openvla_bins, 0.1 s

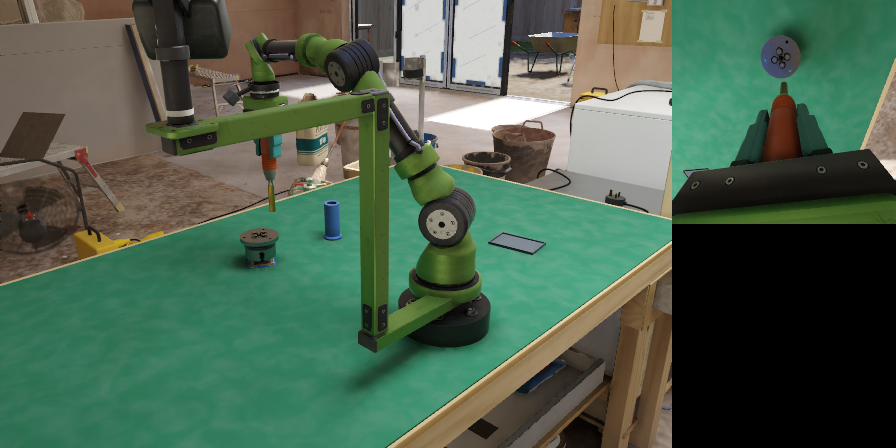R -152 -166 1359, 2 93 37, -80 -20 56, 33. Camera 596, -3 -93 -37

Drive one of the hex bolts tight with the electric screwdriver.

125 136 128 128 128 128 1
